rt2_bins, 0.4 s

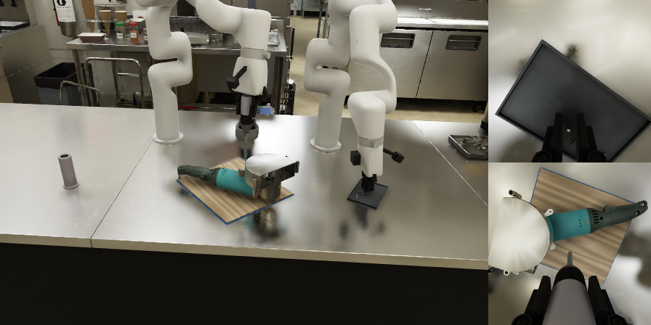R 385 9 270, 17 -9 -98, -50 -87 -1, 38. L 410 415 39, -2 14 -99, 99 11 0, 13. Camera 1468 48 674, -88 -3 -48, -5 100 3

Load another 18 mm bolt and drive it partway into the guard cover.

0 128 128 128 128 128 128 255 128 128 123 128 128 129 219
